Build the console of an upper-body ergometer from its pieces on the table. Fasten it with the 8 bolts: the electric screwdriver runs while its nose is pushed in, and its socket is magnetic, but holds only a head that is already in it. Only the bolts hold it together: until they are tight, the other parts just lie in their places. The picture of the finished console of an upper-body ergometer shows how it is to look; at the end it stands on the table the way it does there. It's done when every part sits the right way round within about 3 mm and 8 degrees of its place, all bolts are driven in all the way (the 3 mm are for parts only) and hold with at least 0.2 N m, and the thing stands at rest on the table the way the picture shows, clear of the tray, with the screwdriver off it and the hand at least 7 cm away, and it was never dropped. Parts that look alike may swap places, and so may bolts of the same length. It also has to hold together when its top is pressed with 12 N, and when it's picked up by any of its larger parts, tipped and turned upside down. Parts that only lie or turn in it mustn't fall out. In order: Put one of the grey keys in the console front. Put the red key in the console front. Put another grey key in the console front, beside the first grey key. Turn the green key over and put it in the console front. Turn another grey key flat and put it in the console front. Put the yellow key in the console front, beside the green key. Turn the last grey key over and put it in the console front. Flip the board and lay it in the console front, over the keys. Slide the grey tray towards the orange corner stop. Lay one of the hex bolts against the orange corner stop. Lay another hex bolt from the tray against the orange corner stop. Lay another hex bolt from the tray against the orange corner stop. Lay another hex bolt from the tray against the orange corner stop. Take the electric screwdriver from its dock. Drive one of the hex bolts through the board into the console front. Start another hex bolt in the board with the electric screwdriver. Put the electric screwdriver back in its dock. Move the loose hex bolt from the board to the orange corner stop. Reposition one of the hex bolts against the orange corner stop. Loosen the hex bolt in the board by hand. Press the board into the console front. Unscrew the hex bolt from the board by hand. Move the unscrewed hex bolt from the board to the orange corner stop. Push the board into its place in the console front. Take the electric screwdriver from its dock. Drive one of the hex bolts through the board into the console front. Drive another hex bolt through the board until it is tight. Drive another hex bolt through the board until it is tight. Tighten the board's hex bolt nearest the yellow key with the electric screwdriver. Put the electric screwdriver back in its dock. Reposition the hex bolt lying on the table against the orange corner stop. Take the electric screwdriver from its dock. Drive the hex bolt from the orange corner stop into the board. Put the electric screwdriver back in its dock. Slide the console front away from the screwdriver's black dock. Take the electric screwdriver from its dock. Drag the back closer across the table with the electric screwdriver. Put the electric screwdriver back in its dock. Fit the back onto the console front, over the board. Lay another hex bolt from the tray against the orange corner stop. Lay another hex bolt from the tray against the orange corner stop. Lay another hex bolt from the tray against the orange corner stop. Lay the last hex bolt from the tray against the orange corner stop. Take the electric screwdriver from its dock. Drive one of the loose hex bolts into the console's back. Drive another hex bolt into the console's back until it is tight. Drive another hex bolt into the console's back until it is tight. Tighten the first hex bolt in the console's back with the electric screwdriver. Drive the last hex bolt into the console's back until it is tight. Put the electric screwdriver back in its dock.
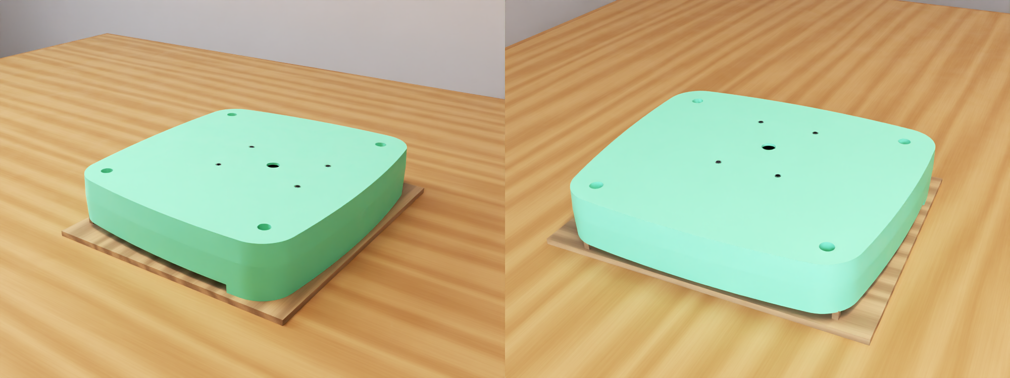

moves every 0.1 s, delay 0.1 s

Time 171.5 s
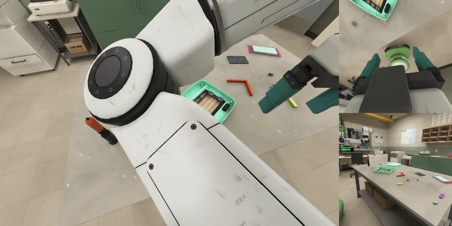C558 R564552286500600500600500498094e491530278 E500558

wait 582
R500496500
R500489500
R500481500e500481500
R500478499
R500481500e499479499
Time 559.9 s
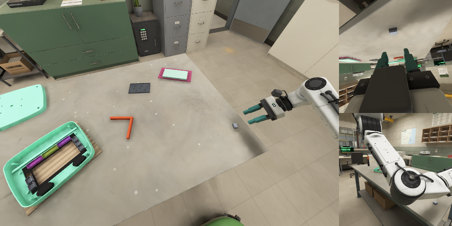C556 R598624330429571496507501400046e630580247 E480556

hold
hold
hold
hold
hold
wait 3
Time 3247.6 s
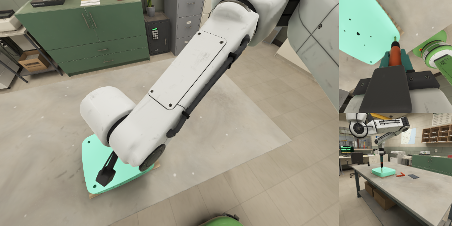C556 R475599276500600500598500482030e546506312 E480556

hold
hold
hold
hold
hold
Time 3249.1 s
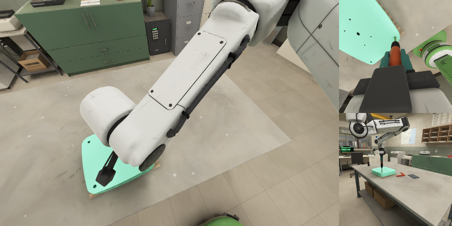C556 R475599276500600500598500482030e546506312 E480556

hold
hold
hold
hold
hold
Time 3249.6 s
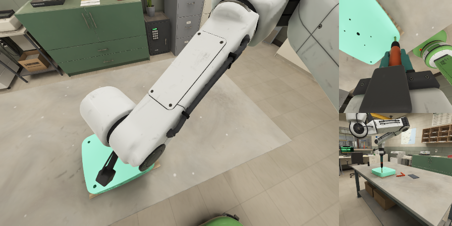C556 R475599276500600500598500482030e546506312 E480556

hold
hold
hold
hold
hold
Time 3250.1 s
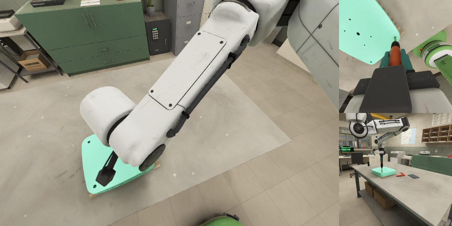C556 R475599276500600500598500482030e546506312 E480556

hold
hold
hold
hold
hold
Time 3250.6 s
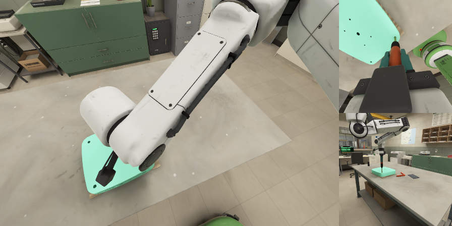C556 R475599276500600500598500482030e546506312 E480556

hold
hold
hold
hold
hold
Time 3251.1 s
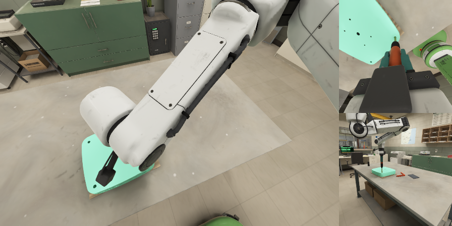C556 R475599276500600500598500482030e546506312 E480556

hold
hold
hold
hold
hold
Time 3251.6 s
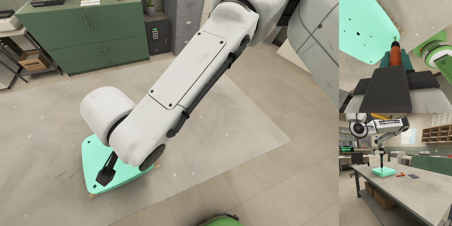C556 R475599276500600500598500482030e546506312 E480556

hold
hold
hold
hold
hold
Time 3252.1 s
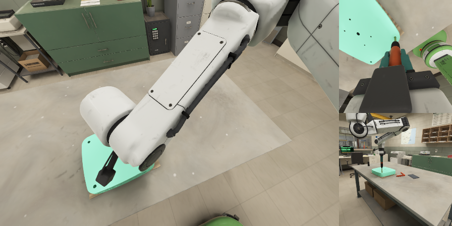C556 R475599276500600500598500482030e546506312 E480556

hold
hold
hold
hold
hold
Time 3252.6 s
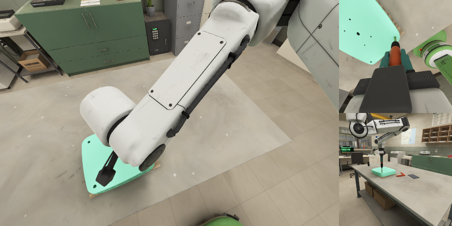C556 R475599276500600500598500482030e546506312 E480556

hold
hold
hold
hold
R501499501
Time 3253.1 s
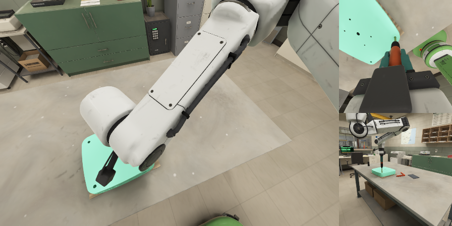C556 R475599276500600500598500482030e546506312 E480556

R501498502
R501498502
R501496501
R501494501
R500493500
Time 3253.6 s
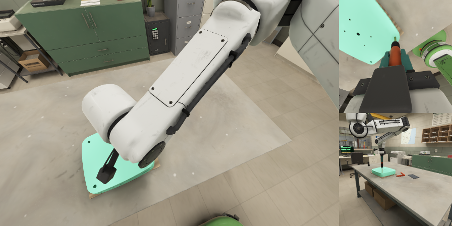C556 R476599277500600499598500482030e547506312 E480556

R500493500
R500492500
R500491501
R500491502
R500492504
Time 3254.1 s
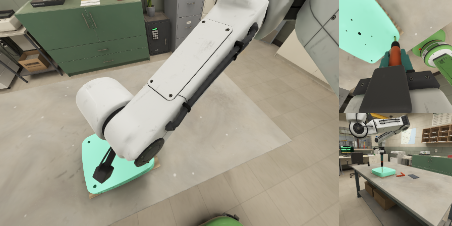C556 R476595277500600499598500482030e548504312 E480556

R500493505
R501493506
R501494505
hold
hold
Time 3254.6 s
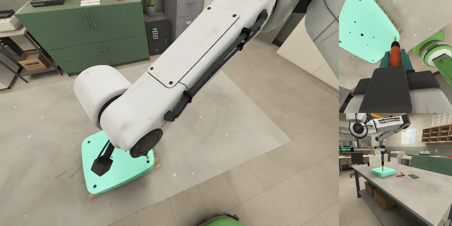C556 R476592280500600499598500482030e550502311 E480556

hold
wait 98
R501498504
R504499511e507496499
R507499517
R509499521
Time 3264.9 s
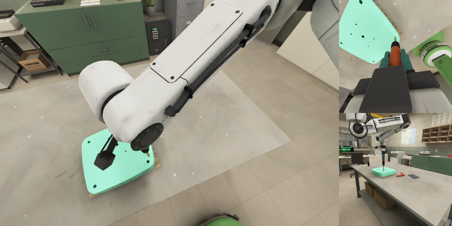C556 R477592284500600499598500482030e553501311 E480556

R508498521
R507498519
R505499513
hold
R501499501
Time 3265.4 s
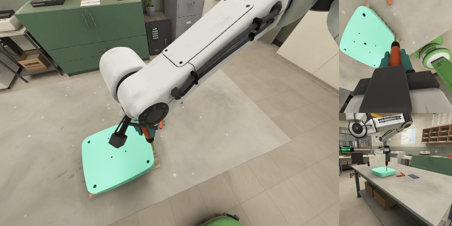C556 R480592292500600499598500482030e558501311 E480556

R500498500
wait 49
R499499495500502500500
R496499486500506500500
R494499479500509500500
R492498477500510500500e484497499
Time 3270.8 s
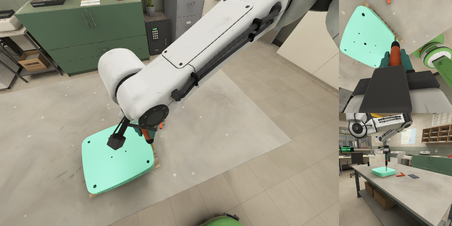C556 R480592289500600499598500479030e557501311 E480556

R492498478500509500500
R493498481500508500500
R497499487500505500500
R499499494
hold
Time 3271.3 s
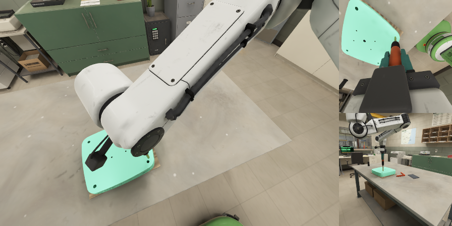C556 R476592279500600499594500465030e550501311 E480556

hold
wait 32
R500500499
R498505496
R497510493
R497512494
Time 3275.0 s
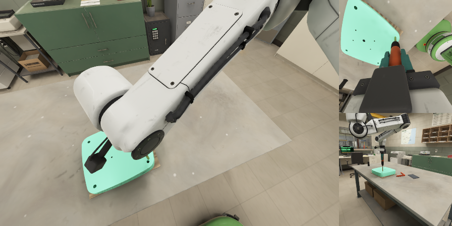C556 R476593278500600499593500464030e548503311 E480556

R499510497e495505501
R500505500
hold
hold
hold
hold
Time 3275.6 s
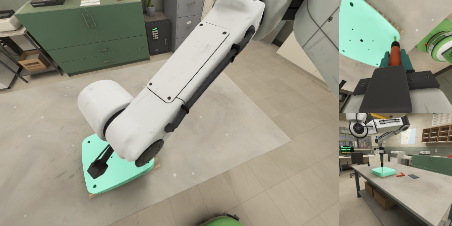C556 R475597277500600499593500464030e547504312 E480556

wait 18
R499500499
R500501499
R500501500
R500501500
R500501500
R500501500
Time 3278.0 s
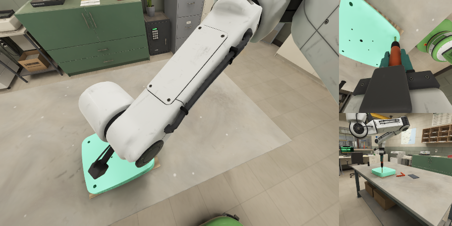C556 R475598277500600499593500464030e546505312 E480556

R500501500
R499501500
R499501500
R500501500
R500501499
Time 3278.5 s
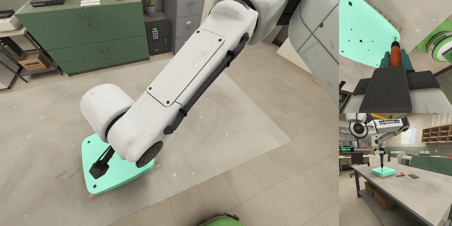C556 R475599277500600499593500464030e546506312 E480556

R500501499
R500501499
hold
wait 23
R501499501
hold
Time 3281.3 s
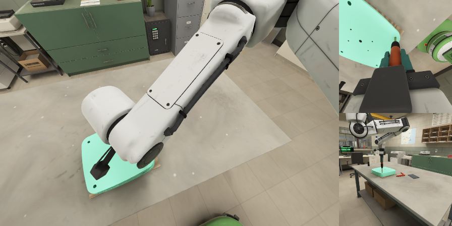C556 R475600277500600499593500464030e546507312 E480556

R502499502
R502498502
hold
hold
hold
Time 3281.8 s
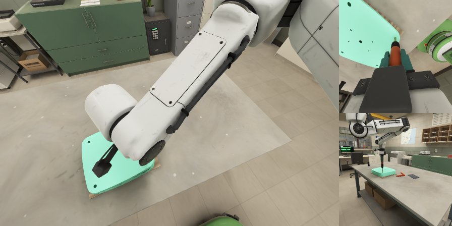C556 R476600278500600499593500464030e547507312 E480556

hold
hold
hold
hold
hold
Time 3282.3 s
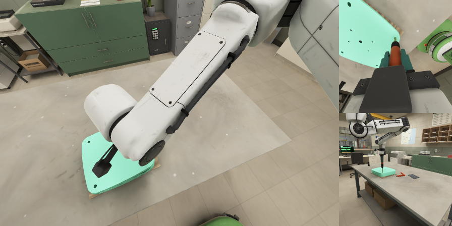C556 R476600278500600499593500464030e547507312 E480556

hold
hold
hold
hold
hold
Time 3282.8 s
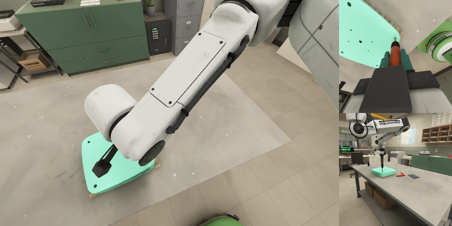C556 R476600278500600499593500464030e547507312 E480556

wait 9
R500499499
R499499498
hold
R499499499
hold
hold
R500498499
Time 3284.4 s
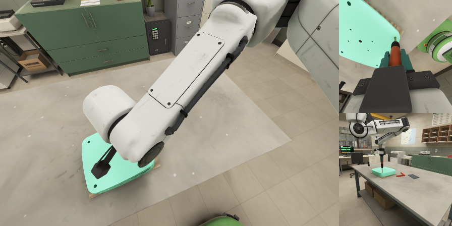C556 R475600277500600499593500464030e546507312 E480556

hold
hold
R500499500
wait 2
R500499500500501501500
hold
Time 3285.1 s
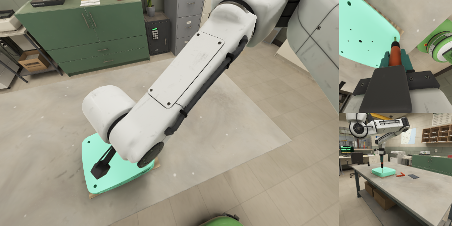C556 R475600277500600499593500464030e546507312 E480556

R500499499500500500500
hold
hold
hold
hold
hold
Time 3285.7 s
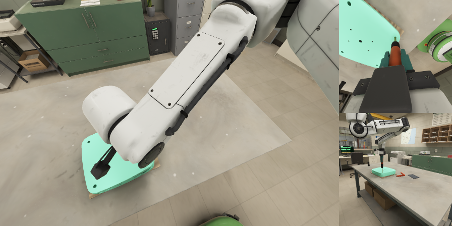C556 R475600277500600499593500464030e546507312 E480556

hold
R501499501
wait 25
R501499500
hold
hold
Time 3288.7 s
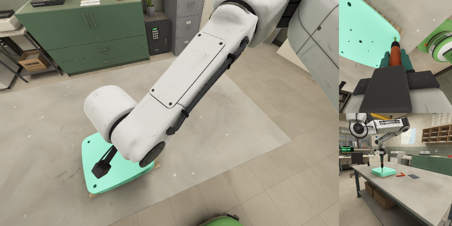C556 R475600278500600499593500464030e547507312 E480556

R500498500
hold
hold
R500499500
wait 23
R500499500
hold
hold
R500500500
hold
R500500500
R500500500
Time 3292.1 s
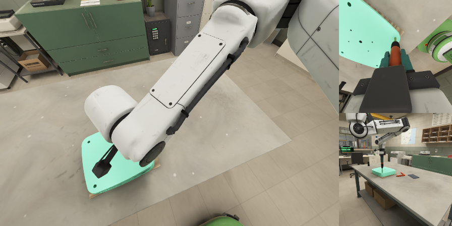C556 R475600278499600499593500464030e547507312 E480556

hold
R500500500
R500501500
hold
R500500499
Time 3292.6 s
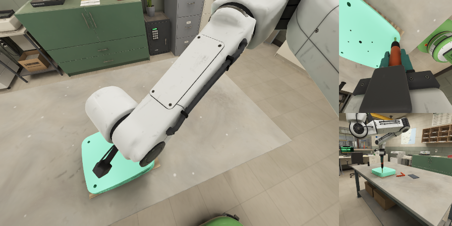C556 R475601278500600499593500464030e547508313 E480556

hold
hold
R500500500
hold
R500500500
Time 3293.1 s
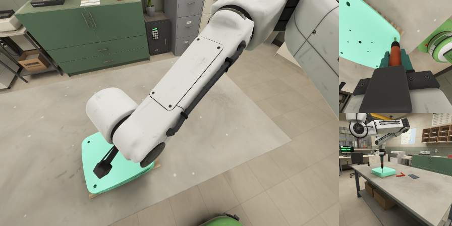C556 R475602278500600499593500464030e546508313 E480556

R500499500
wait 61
R500500499
R501500499
R501500500
hold
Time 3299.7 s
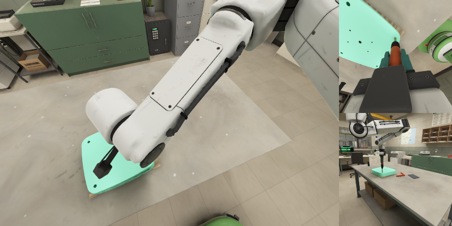C556 R475602278500600500593500464030e546508313 E480556

R500499500
R500499498
R501499499
R501499501
R499499501
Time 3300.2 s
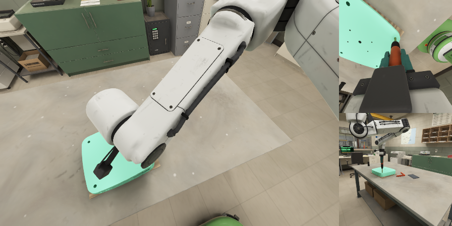C556 R476602277499600499593500464030e547508313 E480556

hold
hold
hold
R501499500
hold
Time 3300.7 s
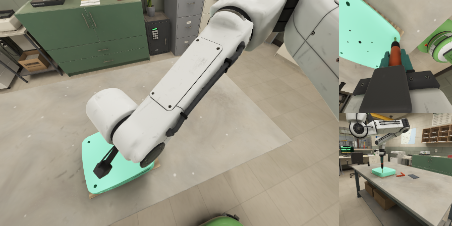C556 R475602278500600499593500464030e546509313 E480556

hold
hold
hold
hold
hold
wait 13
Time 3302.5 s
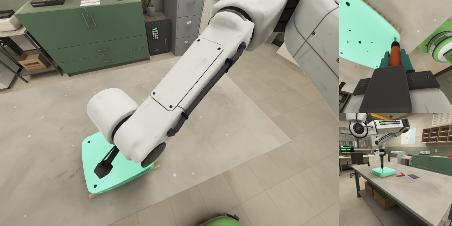C556 R475602278499600499593500464030e547509313 E480556

hold
hold
hold
hold
hold
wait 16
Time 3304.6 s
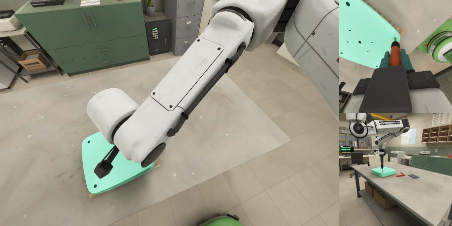C556 R475602278499600499593500464030e547509313 E480556

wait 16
R500499500
hold
R500500500
hold
R500500499
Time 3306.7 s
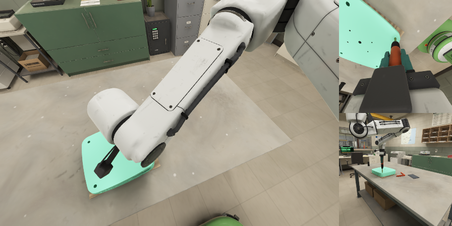C556 R475602278499600499593500464030e547509313 E480556

R500499500
hold
hold
hold
hold
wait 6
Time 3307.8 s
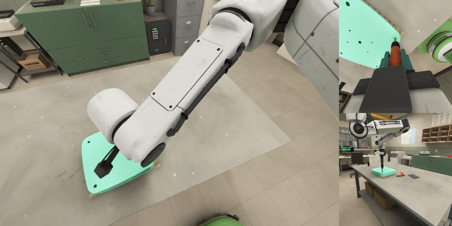C556 R475602278500600499593500464030e547509313 E480556

hold
R500499499
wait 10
R500498500
hold
hold
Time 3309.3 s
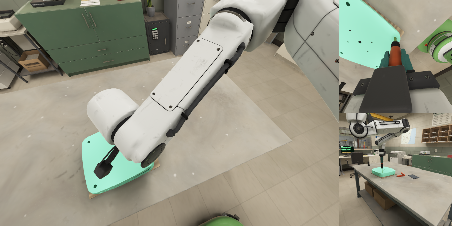C556 R475602278500600499593500464030e547509313 E480556

hold
hold
hold
hold
hold
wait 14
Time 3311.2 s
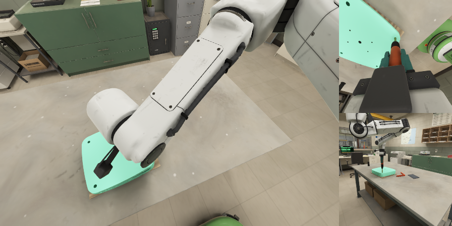C556 R475602278500600499593500464030e547509313 E480556

hold
R501498500
hold
hold
hold
hold
